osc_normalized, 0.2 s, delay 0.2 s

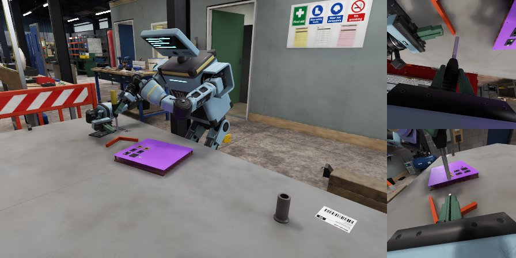R 620 -77 74, -14 96 -25, 99 15 2, 2. L 614 -18 201, 69 -12 -72, 17 99 1, 30. Base. Camera 1184 1174 523, -66 -68 -32, -71 70 0

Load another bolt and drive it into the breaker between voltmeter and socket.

[-0.014, 0.093, -0.004, 0.000, 0.006, -0.002, 1.00, 0.000, 0.000, 0.000, 0.000, 0.000, 0.000, 0.99, 0.000, 0.000, 0.000]
